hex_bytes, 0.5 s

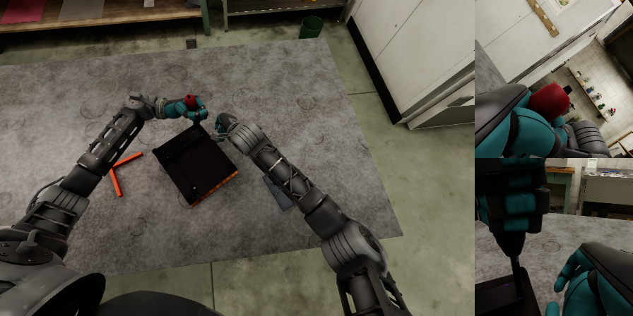R -80 644 348, -49 87 0, 2 0 100, 6, tips 18 32 107, 18 63 107, 7 43 74, -10 40 66. L -93 503 311, 68 -2 -73, -73 3 -69, 0, tips 35 -61 104, 20 -36 71, 5 -35 70, -9 -32 64. Base. Camera 739, 0 93 36, 100 0 0

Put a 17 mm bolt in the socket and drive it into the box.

800800800800800800EFB80080080080080080080080080080080080080E81B7C9800800800FFF800800800800800800800800800800800800800800800
